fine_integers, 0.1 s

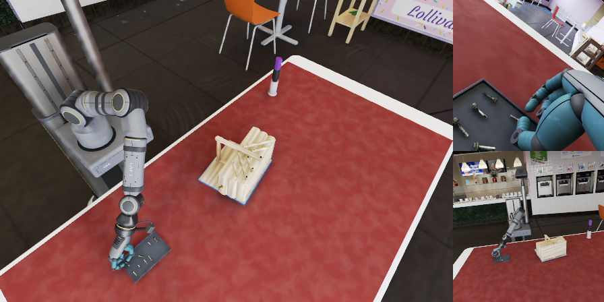R 514 -209 12, 26 -12 -96, 8 -99 14, 3, tips 15 28 90, 15 51 91, 6 36 62. Base. Camera 921 -177 946, -41 46 -79, 74 67 1
51423,-20870,1209,29809,1500,3918,279,1464,2802,8982,1504,5063,9138,558,3621,6223,0,0,0

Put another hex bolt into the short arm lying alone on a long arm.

51861,-20932,351,29868,1687,4036,286,1471,2837,8986,1490,5052,9128,472,3623,6179,-6,-16,0
